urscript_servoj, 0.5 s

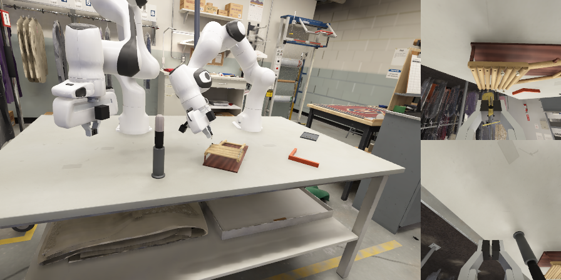R joints -30 12 14 129 -4 39 -66, 576 -506 171, 0 1 -100, -80 60 1, 3. L joints 91 45 -43 101 -4 54 112, 490 -98 122, 33 45 -83, -81 59 0, 6. Camera 1292 -426 406, -87 36 -33, 35 93 10
servoj([-0.5176, 0.2166, 0.2402, 2.2525, -0.0741, 0.6840, -1.1543]) # right
rq_move(246) # right
servoj([1.5923, 0.7884, -0.7432, 1.7698, -0.0644, 0.9456, 1.9510]) # left
rq_move(236) # left

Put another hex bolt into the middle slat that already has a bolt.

servoj([-0.5150, 0.2163, 0.2390, 2.2526, -0.0815, 0.6838, -1.1495]) # right
rq_move(235) # right
servoj([1.6224, 0.8338, -0.7738, 1.7472, -0.0436, 0.9408, 1.9277]) # left
rq_move(243) # left
